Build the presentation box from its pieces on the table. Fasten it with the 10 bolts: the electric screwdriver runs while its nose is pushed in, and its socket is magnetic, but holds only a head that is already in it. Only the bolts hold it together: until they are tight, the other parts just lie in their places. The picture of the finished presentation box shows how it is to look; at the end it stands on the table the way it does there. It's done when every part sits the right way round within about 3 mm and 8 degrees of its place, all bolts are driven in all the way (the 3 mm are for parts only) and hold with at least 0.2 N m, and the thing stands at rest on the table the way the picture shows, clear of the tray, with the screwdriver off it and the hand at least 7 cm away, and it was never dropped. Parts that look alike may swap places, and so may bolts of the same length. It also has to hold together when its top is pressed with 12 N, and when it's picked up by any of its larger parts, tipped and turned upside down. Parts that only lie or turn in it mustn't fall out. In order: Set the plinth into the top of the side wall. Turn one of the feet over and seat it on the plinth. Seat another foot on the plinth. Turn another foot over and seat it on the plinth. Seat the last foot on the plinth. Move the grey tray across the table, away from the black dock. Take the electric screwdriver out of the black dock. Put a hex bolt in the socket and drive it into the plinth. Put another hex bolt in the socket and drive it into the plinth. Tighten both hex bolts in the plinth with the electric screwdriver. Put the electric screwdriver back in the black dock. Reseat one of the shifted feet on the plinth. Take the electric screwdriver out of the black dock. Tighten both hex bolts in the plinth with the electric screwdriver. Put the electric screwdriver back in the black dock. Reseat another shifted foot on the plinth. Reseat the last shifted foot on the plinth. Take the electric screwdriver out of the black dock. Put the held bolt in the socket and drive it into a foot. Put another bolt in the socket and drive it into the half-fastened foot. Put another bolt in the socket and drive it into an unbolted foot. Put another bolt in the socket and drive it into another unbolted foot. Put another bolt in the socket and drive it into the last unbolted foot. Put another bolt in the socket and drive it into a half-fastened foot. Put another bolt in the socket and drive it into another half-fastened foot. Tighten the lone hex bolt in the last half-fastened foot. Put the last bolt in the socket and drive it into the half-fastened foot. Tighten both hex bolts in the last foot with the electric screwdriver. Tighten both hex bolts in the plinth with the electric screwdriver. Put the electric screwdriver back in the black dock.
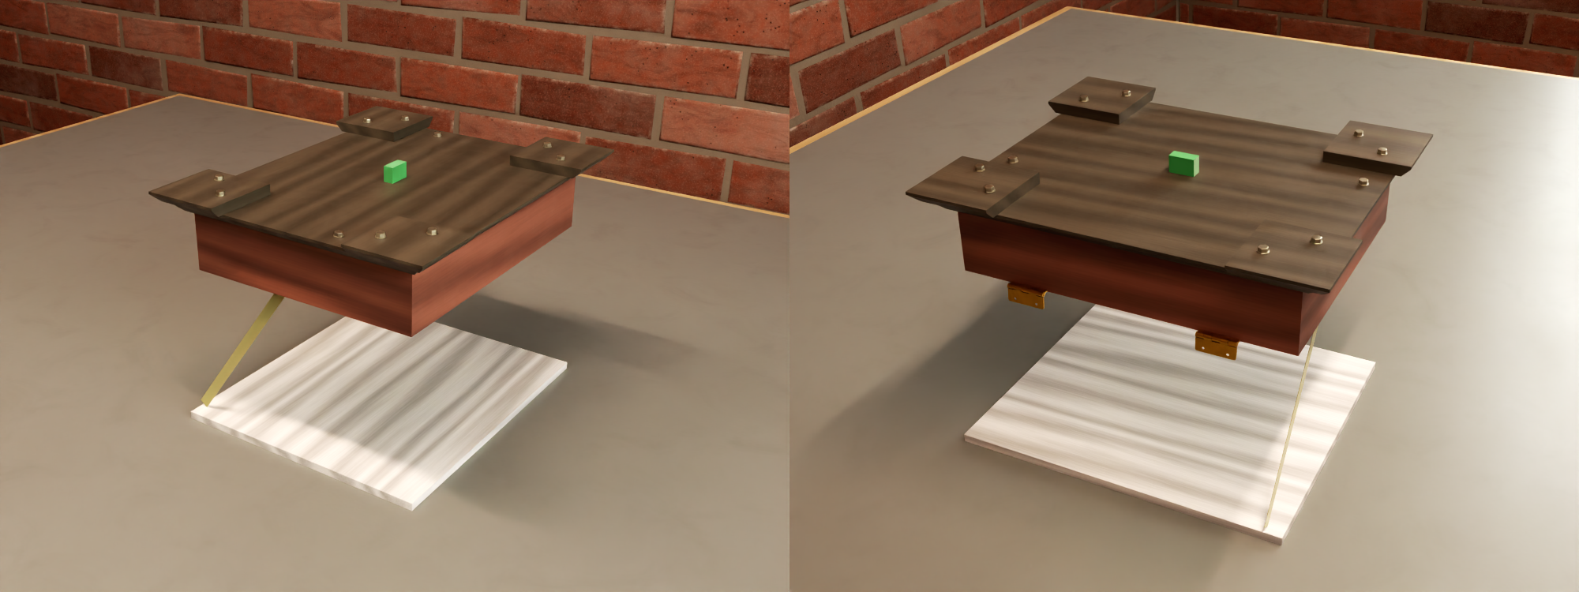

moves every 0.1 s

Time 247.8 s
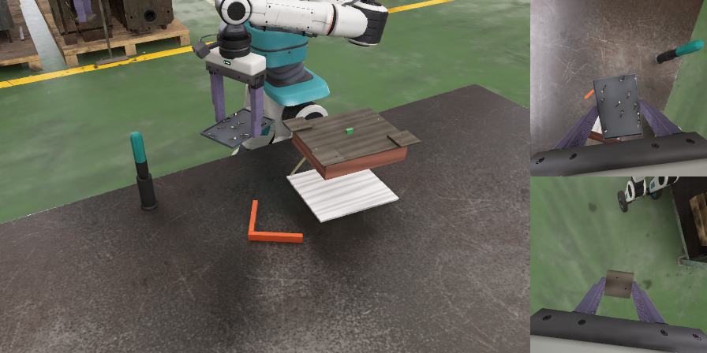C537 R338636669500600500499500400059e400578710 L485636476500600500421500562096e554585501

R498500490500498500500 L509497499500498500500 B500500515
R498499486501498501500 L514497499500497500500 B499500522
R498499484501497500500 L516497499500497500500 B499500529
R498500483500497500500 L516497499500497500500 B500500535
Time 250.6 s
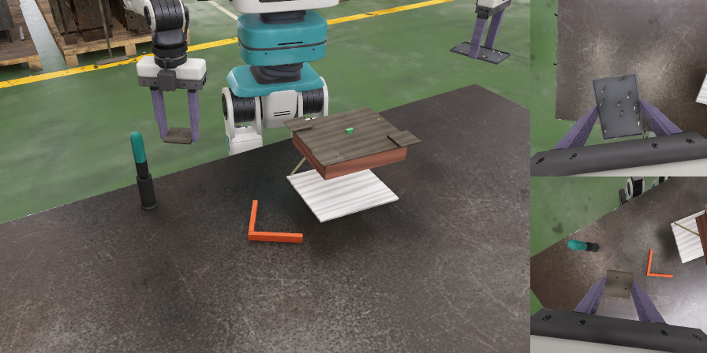C537 R457636464499600500599501489059e427577533 L664636591500600500431500428096e646590661

R487500505500502499500 L496497489500502500500 B500500549
R486500504500503500500 L496497488500503500500 B500500543
R485500504500503500500 L496496487500503500500 B500500537
R483500503500502500500 L497496486500502500500 B500500531
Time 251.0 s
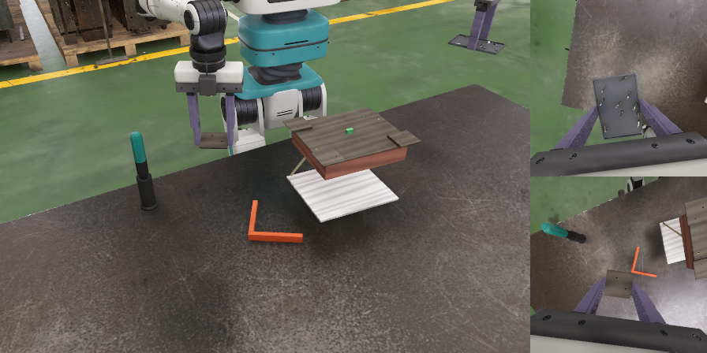C537 R475636460499600500600501499059e436578524 L667636607499600500438500421096e642589675

R483500503500502499500e486497506 L497497485500502500500 B500500525
R483500504500503499500 L497497484500503500500 B500500518
R482500504500503500500 L497496484500503499500 B500500511
R481500503500503500500 L496496484499503499500 B500500505
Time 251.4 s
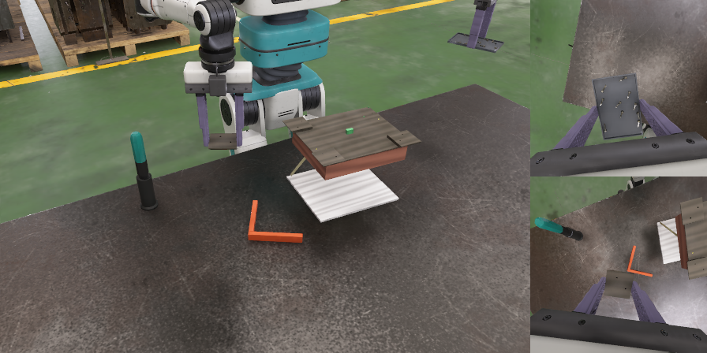C537 R478636459500600500600500501059e436577522 L668636610500600500440500420096e642587678

R482500503500503500500 L496496485499503500500e503492490
R486500503501502500500 L497496488500502500500
R491500502 L499497493
R494501501500501500500 L499498496500501500500
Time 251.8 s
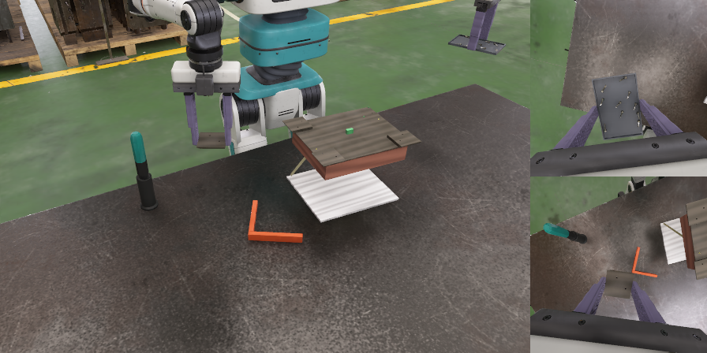C537 R472636460500600501600500498059e432577524 L667636605500600500438500422096e643585674

hold
hold
hold
hold
hold
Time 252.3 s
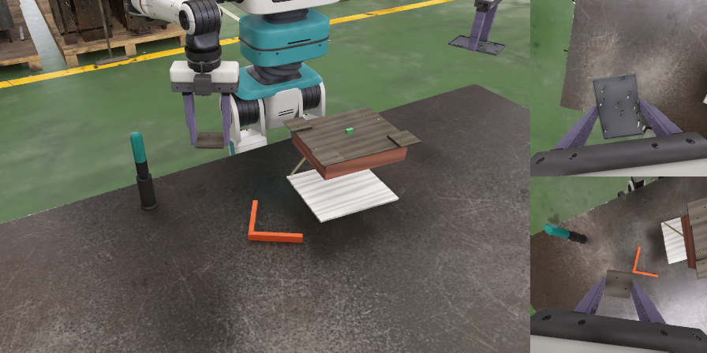C537 R471636460500600500600500498059e431577524 L666636604500600500437500422096e643585674

hold
hold
hold
R502500502500502500500
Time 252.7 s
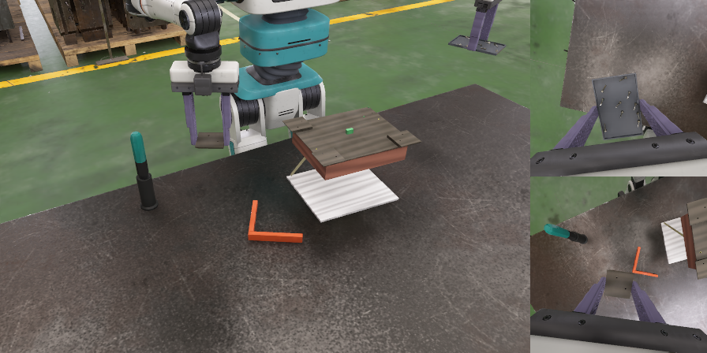C537 R471636460500600500600500497059e431577524 L666636604500600500437500422096e643585674

R506500505500505500500
R512501510500510500500
R520502516500515500500
R526504521500520499500
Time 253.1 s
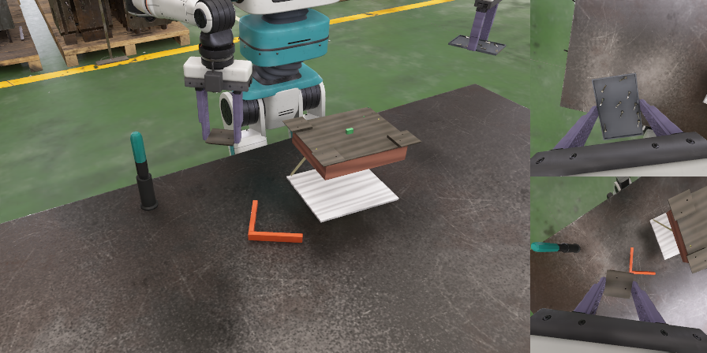C537 R479637466499600500598501479059e431577524 L666636604500600500437500422096e643585674

R530505524500524499500
R531505525501527499500
R530503526501527499500
R531503526501527500500
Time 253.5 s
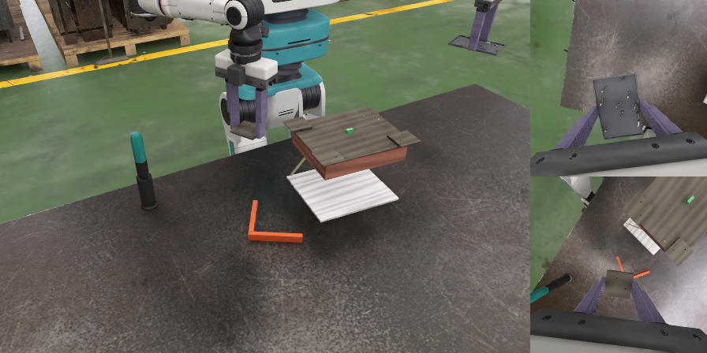C537 R492639477500600500582500442059e432577523 L666636604500600500437500422096e643585674

R533503526500527500500e512494496
R534503526500527499500
R533502525500527499500
R533503525501526499500
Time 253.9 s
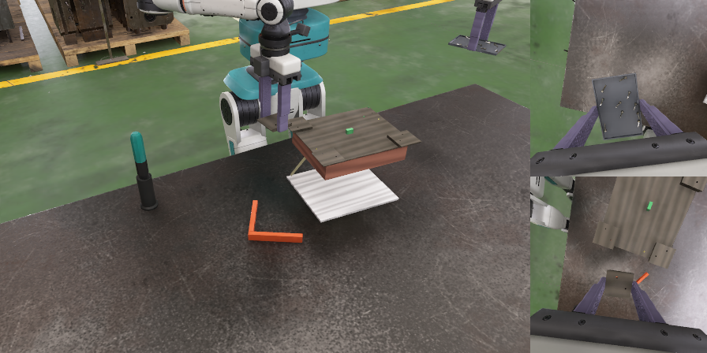C537 R507640488500600500552500414059e438575521 L666636604500600500437500422096e643584674

R533504524501526499500
R534504525500527500500
R535504526500527500500
R535505526500527499500e526494497
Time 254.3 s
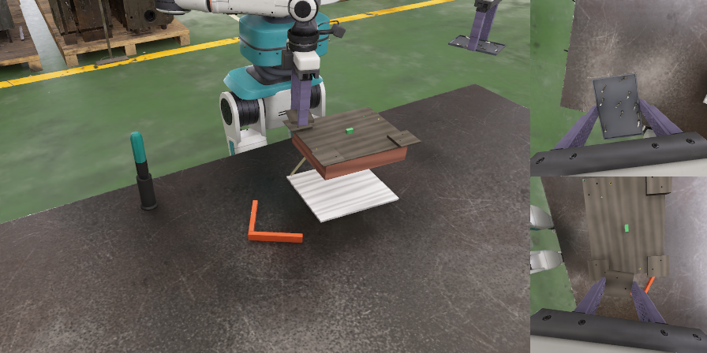C537 R523642499500600500513500401059e449574519 L666636604500600500437500422096e643584674

R533506527500527499500
R532505527500527500500
R532503526500527499500
R532503525500527499500
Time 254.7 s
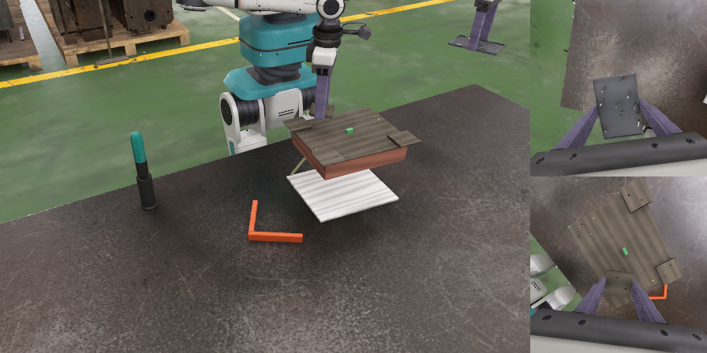C537 R537644511500600500472500404059e461572518 L667636604500600500437500422096e643585674

R533502524500527499500
R534502524500527500500
R533503525500526500500
R532504526500526499500
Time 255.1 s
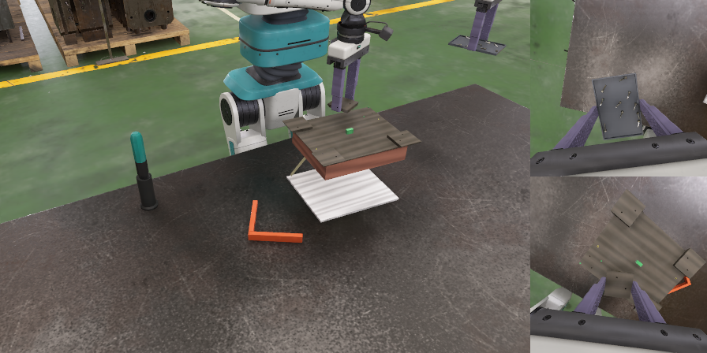C537 R552646522499600500436499423059e476571520 L667636604500600500437500422096e643585674

R533504526500527499500
R532504524500526499500
R529506522500524499500
R523509518500519499500e525499510
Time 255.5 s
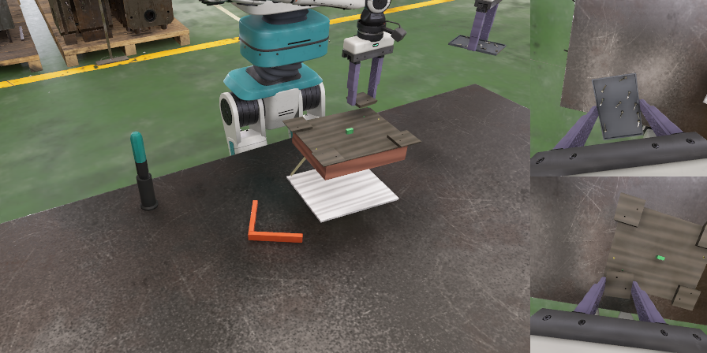C537 R566648533500600500412500452059e491571524 L667636604500600500437500422096e643585674

R516513513500513500500
R508513508500508500500
R502510503
R498505500
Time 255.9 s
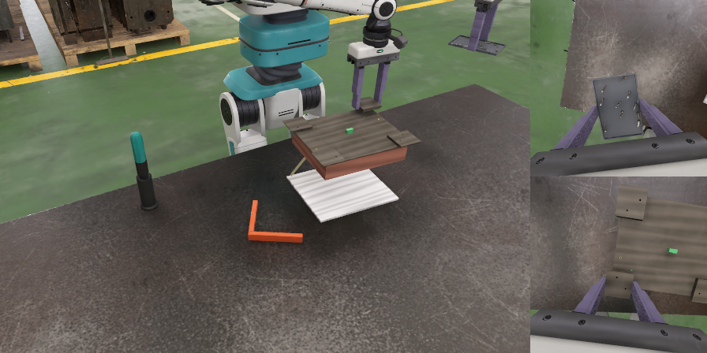C537 R569653536500600500408500461059e496572526 L667636604500600500437500422096e643585674

R498502500
hold
hold
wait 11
R500500499
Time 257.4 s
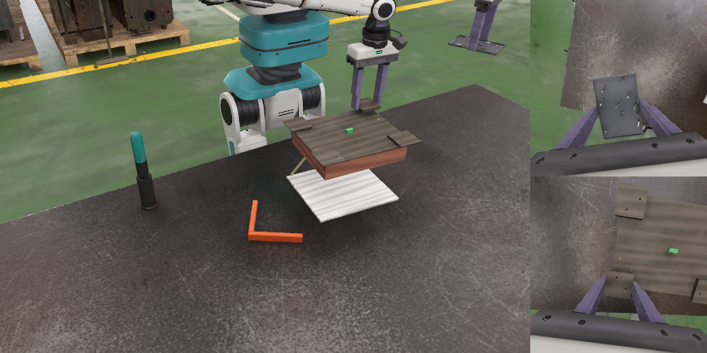C537 R569654536500600500408500461059e496572526 L666636604500600500437500422096e643585674

R501501498500501500500
R501503498
R501504498
R501504497
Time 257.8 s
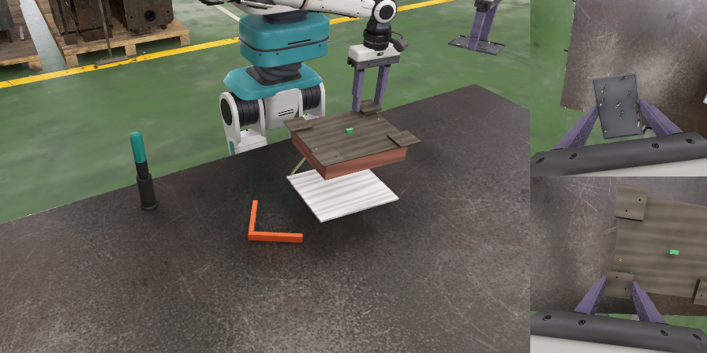C537 R570655535500600500408500462059e497573526 L666636604500600500437500422096e643585674

R501504498500501499500
R500503499
R499502499
R500502499
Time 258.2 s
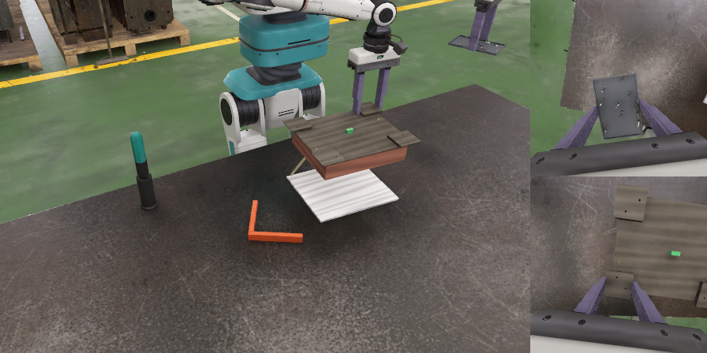C537 R570656534501600500407501463059e497574526 L666636604500600500437500422096e643585674

R500502499
hold
R501501500
hold
